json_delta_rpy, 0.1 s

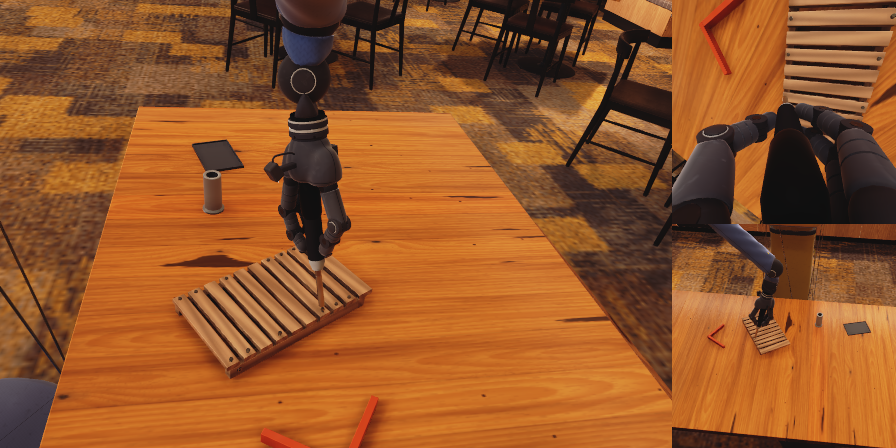R 740 -129 166, 12 -24 -96, -49 83 -26, 16, tips 0 -19 175, 15 23 178, -15 17 177. Base. Camera 592 -812 708, 20 79 -58, 98 -18 10

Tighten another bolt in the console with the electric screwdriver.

{"arm": {"position": {"x": 0.1, "y": 0.6, "z": -1.5}, "grip": 0.01}}
